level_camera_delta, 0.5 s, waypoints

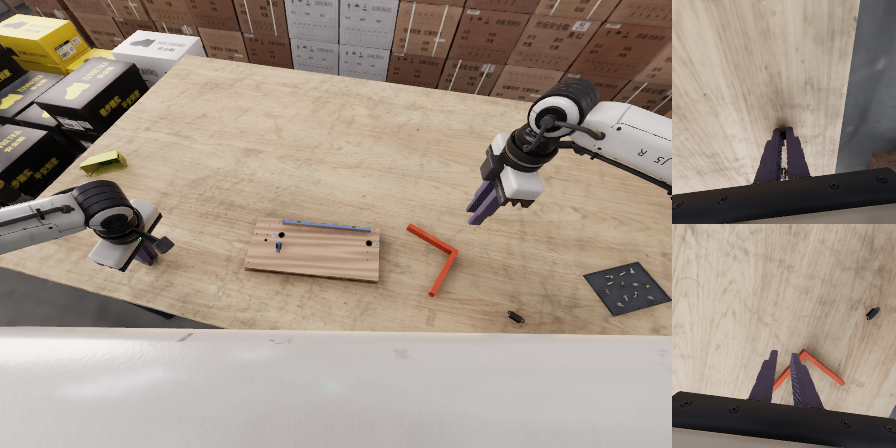R 305 483 319, 0 100 0, -10 0 -99, 22. L -444 575 256, -33 94 8, -23 0 -97, 8. Base. Camera 591, 0 86 52, 100 0 0

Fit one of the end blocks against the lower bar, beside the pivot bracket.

R500500500500500500500 L523459505502495473498
